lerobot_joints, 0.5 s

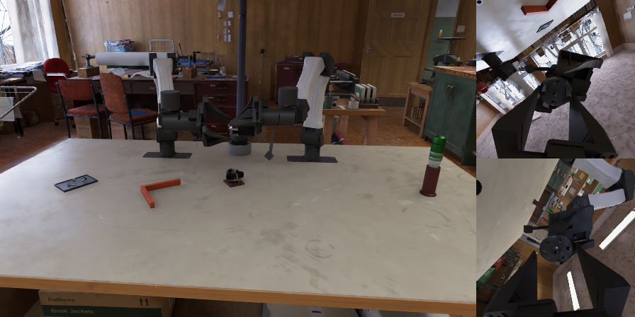R joints 21 7 130 -47 18 46, 336 -12 195, -5 100 0, -69 -3 72, 72. L joints 27 -8 143 -43 28 -46, 335 5 195, 1 -100 -2, 72 0 69, 56. Camera 1361 104 476, -94 -8 -35, -8 100 0
{"right_j1.pos": 20.7, "right_j2.pos": 7.4, "right_j3.pos": 130.2, "right_j4.pos": -47.2, "right_j5.pos": 18.0, "right_j6.pos": 46.0, "right_grip.pos": 96, "left_j1.pos": 27.4, "left_j2.pos": -7.8, "left_j3.pos": 143.4, "left_j4.pos": -43.3, "left_j5.pos": 28.2, "left_j6.pos": -45.9, "left_grip.pos": 75}

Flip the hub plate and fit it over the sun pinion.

{"right_j1.pos": 21.0, "right_j2.pos": 7.7, "right_j3.pos": 129.8, "right_j4.pos": -47.2, "right_j5.pos": 18.2, "right_j6.pos": 46.4, "right_grip.pos": 62, "left_j1.pos": 27.4, "left_j2.pos": -7.8, "left_j3.pos": 143.4, "left_j4.pos": -43.1, "left_j5.pos": 28.3, "left_j6.pos": -45.9, "left_grip.pos": 61}
